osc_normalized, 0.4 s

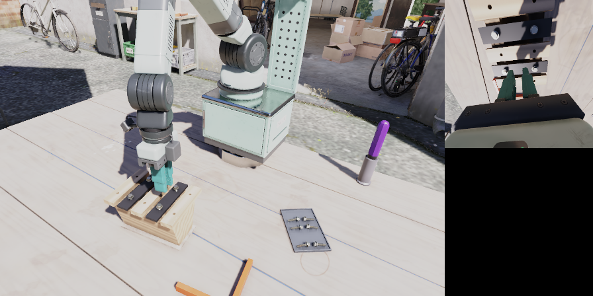R 451 26 167, 1 4 -100, -97 -23 -2, 18. Camera 817 419 596, -72 -45 -53, -55 84 2

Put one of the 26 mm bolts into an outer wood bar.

[-0.307, 0.446, -0.092, -0.393, -0.118, 0.156, 0.63]
